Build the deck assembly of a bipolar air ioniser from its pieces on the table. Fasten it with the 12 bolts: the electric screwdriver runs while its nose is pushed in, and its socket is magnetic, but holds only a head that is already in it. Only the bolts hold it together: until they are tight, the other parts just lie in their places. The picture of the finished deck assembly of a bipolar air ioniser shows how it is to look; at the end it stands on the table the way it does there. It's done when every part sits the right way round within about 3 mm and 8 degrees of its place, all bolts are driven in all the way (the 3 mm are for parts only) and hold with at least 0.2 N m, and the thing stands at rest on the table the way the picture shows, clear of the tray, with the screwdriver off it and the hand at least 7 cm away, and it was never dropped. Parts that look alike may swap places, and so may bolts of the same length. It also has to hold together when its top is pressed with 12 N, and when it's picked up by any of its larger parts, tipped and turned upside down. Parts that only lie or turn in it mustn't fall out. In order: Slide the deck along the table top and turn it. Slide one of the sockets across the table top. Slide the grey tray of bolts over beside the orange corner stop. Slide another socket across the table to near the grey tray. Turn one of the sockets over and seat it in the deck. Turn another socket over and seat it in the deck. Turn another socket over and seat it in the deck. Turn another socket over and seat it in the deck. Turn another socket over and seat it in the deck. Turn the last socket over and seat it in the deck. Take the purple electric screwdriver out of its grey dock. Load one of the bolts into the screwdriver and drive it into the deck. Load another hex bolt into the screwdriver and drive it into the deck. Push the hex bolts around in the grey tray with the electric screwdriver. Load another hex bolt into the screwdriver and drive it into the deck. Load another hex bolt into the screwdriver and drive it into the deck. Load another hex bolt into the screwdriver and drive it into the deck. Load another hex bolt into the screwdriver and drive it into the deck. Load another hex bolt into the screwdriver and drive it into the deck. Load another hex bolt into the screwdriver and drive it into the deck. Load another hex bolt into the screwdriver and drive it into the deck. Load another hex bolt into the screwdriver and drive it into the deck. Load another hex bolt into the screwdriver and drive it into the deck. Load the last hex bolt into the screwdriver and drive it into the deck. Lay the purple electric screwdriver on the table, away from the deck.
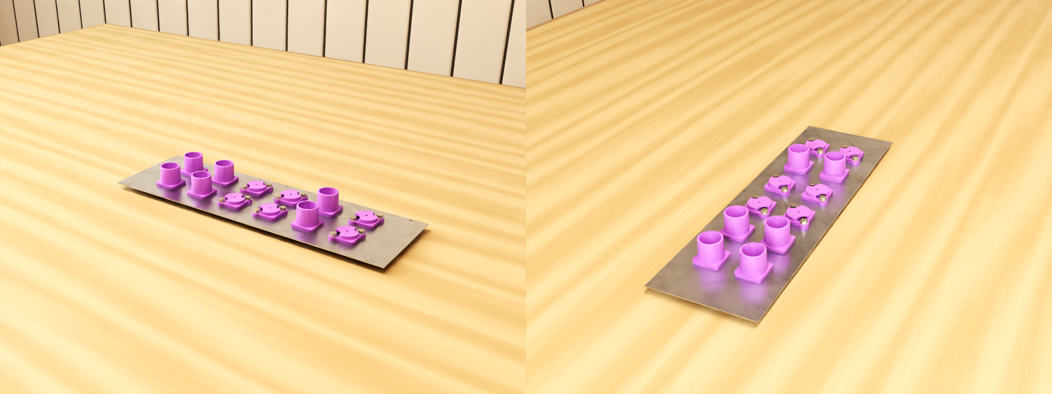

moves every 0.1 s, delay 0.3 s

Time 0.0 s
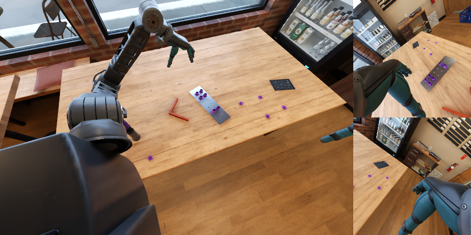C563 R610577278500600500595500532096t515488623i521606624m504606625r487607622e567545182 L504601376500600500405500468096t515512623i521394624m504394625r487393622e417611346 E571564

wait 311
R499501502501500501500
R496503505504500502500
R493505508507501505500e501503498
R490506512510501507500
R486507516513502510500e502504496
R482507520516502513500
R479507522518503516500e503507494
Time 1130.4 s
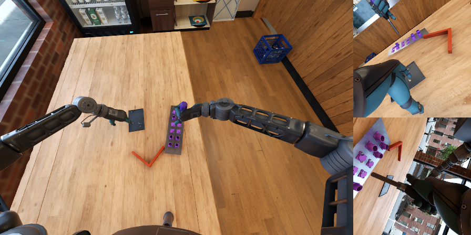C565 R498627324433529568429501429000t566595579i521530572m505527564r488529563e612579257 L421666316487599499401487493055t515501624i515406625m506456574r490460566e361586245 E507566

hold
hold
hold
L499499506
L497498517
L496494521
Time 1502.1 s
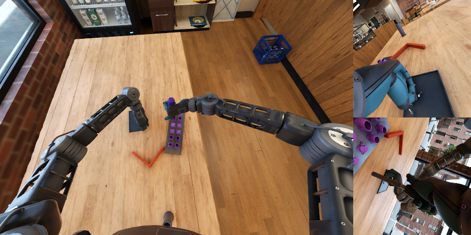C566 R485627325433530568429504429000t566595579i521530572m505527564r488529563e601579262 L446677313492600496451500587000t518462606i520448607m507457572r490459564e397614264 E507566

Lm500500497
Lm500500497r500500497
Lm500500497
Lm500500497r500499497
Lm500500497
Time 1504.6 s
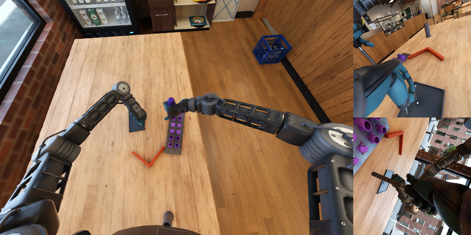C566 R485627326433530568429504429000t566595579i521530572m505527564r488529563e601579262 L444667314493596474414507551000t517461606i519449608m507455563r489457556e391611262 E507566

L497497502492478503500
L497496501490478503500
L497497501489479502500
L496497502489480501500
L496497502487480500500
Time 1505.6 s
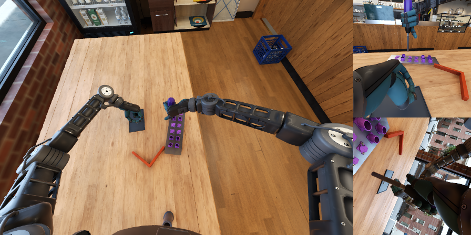C566 R484627325433530568429504429000t566595579i521530572m505527564r488529563e601580261 L442663314519578441404502472000t517461606i520449608m507455563r489457556e384612254 E507566

R456488489507498517500 L495499501482485495500
R451495487507498517500 L495499501482486495500t501495498
R452501488506499516500 L495500500482486495500
R456504489505499513500 L495500500482486495500
R465507493504499509500 L495500500483486495500
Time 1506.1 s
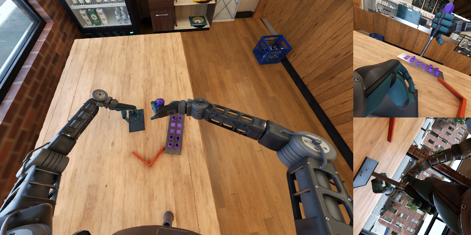C566 R465618321426503567433493426000t566595579i521530572m505527564r488529563e589602260 L440661314543554428416495446000t517461606i520449608m507455563r489457556e384614251 E507566

R474508498 L496499501484487495500t501496498
R485506502 L497499501487490496500i501505496
R494503502
R499501501
hold
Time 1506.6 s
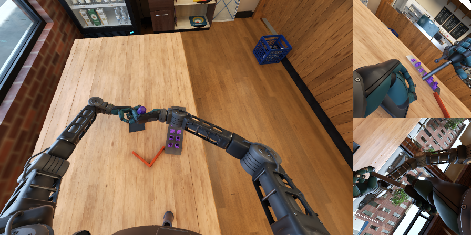C566 R445620317426485566436487425000t566595579i521530572m505527564r488529563e572615257 L438660314566524429432481429000t517461606i520449608m507455563r489457556e383617247 E507566

hold
hold
hold
hold
hold
L500500500
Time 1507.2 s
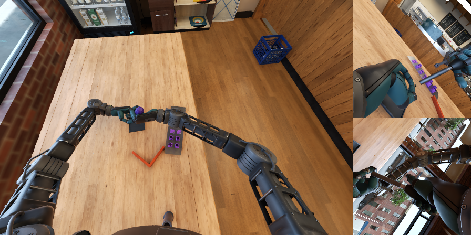C566 R445621317426486566435487425000t566595579i521530572m505527564r488529563e572616257 L438660314567524430432480429000t518461606i520449608m507455563r489457556e383617247 E507566

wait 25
Lt502496498
hold
hold
Lt501496498
Lt500496498
hold
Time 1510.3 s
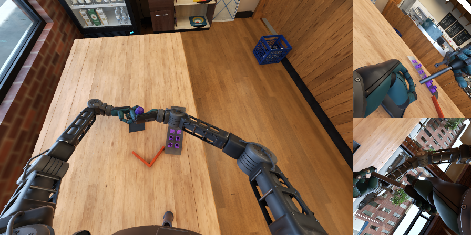C566 R445621317426486566435487425000t566595579i521530572m505527564r488529563e572615257 L438660314567524430432480429000t519461606i520449608m507455563r489457556e383617247 E507566

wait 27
R499502500 L500500501501501500500
R497505500 L501499501503503500500
R496506501 L501499501503503499500
hold
L500500500
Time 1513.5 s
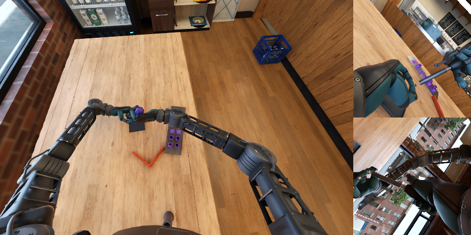C566 R445622317426486566435487425000t566595579i521530572m505527564r488529563e571616257 L438660314566525429431482430000t519461606i520449608m507455563r489457556e383617248 E507566

hold
Lt499496498
hold
hold
hold
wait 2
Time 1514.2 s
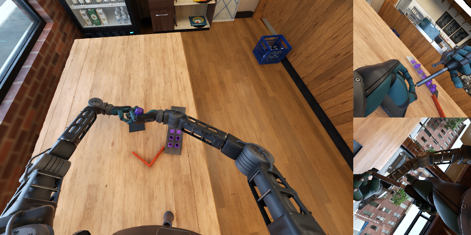C566 R444623317426486566435487425000t566595579i521530572m505527564r488529563e570616257 L438660314565525428430483431000t518461606i520449608m507455563r489457556e384617248 E507566

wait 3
R500500500
R500501501 L500500501500501501500
hold
R499500501 L500499501500500500500
R499501501 L500500500
hold
L500500500t501496498
R500500501
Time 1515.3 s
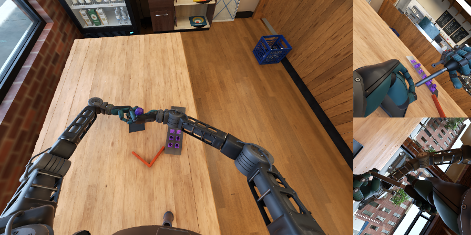C566 R444624318426486566436487425000t566595579i521530572m505527564r488529563e570617257 L438660314564526428430483431000t518461606i520449608m507455563r489457556e384617248 E507566

R499501501
R499500500
L499500500500499500500
L500499500501497499500
R500500500 L499499499502496499500
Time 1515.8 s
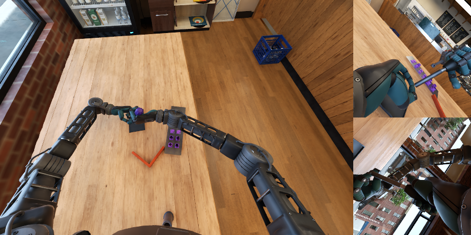C566 R444624318426486566435487425000t566595579i521530572m505527564r488529563e569617257 L438660314564526428430483431000t518462606i520449608m507455563r489457556e384617248 E507566

L499499499503495499500
R500500501
L500500501500501500500
L501500501498504501500
R500499501 L501500501497505501500
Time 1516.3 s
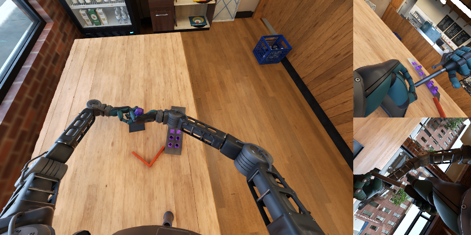C566 R444624318426486566436487425000t566595579i521530572m505527564r488529563e569617257 L438659314569527433434486426000t518462606i520449608m507455563r489457556e382617245 E507566

R499499499 L500499500497505501500
R500500499500500500500 L500499500498505501500
R500501500 L501500501498505501500
R501501501 L501500501498505501500
R500500502 L500500501498504501500
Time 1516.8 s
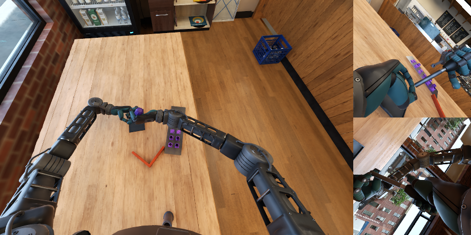C566 R443624318426486566435487425000t566595579i521530572m505527564r488529563e569617256 L438659314563525426428482433000t518462606i520449607m507455563r489457556e385617249 E507566

hold
R499499501
hold
R500498500
R501497500 L500499500
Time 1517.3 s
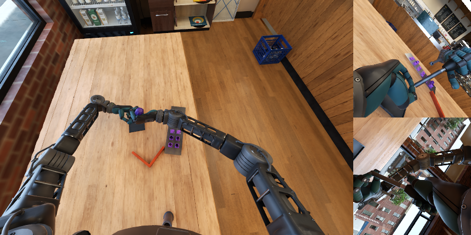C566 R446626324426486566436487425000t566595579i521530572m505527564r488529563e571619263 L440661320559524423425479437000t518462606i520449607m507455563r489457556e389618258 E507566

R502496500
R502495500
R502494500
R503493499
R502495499 L500500500t500496499
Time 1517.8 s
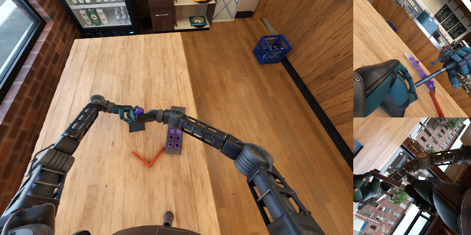C566 R444623318426485566436487425000t566595579i521530572m505527564r488529563e570617257 L438659314558524422425479437000t519462606i520449607m507455563r489457556e387616252 E507566

Lt500495498i500504498
R500499500
hold
hold
hold
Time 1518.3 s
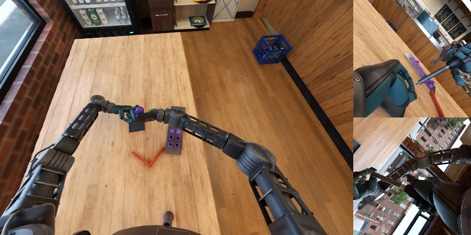C566 R445621317426485566435487425000t566595579i521530572m505527564r488529563e571616257 L438659314558524422425479437000t518460606i519450607m507455563r489457556e387616252 E507566

hold
hold
hold
hold
hold
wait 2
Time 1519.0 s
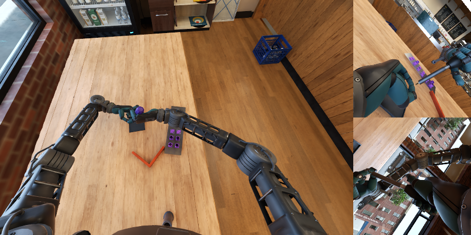C566 R445621317426485566435487425000t566595579i521530572m505527564r488529563e571616257 L438659314558524422425479437000t518460606i519450607m507455563r489457556e387616252 E507566

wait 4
L500500501500501500500
R508499506498500496500 L499501504503502501500t500497498i500502498m500500502r501500502
R518498512496501491500 L499500509507502503500t500502499i500496500m500503504r501501505
R528499519495502487500 L509499516513504505500t500506501i499491501m500501506r500503509
R533502522494501484500 L522498522518506507500i499491501m499500509
R535504524493501483500 L530498523520507508500t500504501i499494501r500501505
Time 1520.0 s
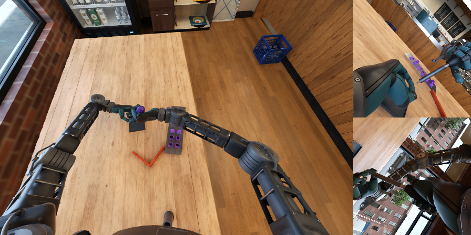C566 R449621320426492567434489425000t566595579i521530572m505527564r488529563e575611259 L438660316556529422424480438000t518460605i519449606m507456565r490458558e388615254 E507566

R536504525492502484500e519449515 L531498523521507509500m500500505
R538506524493502485500 L530498523521507509500m500500502
R540508523494502486500 L530498522521507509500
R542512520495501489500 L529498521521507508500
R542515516497500494500 L528498520521507508500
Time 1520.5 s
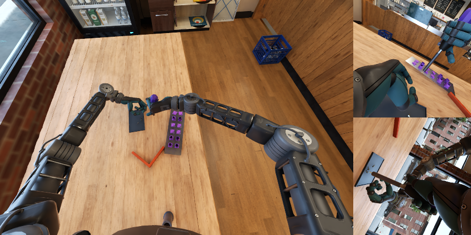C566 R472627339430523568430501428000t566595579i521530572m505527564r488529563e589590273 L455662335538566435418491443003t518466607i518440608m506457574r490460566e396615268 E507566

R537519512499500497500 L528499520521507508500
R531520510 L529500520521507509500e511494512
R519519507 L529501521521507509500
R506518504 L528501520520506508500
R499511501 L519501513513504505500
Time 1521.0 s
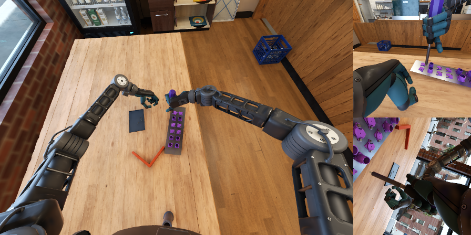C566 R490635341433530568430504429000t566595579i521530572m505527564r488529563e594584265 L468661342518591462412498453003t518466607i518440608m506457574r490460566e401611268 E507566

L507501505505502502500
hold
hold
hold
hold
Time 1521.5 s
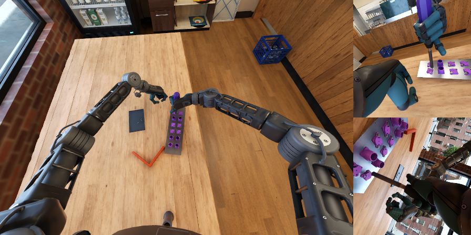C566 R490639341433530568430504429000t566595579i521530572m505527564r488529563e593587264 L474662347510597476409500458003t518466607i518440608m506457574r490460566e405610272 E507566

hold
hold
hold
hold
R500500500
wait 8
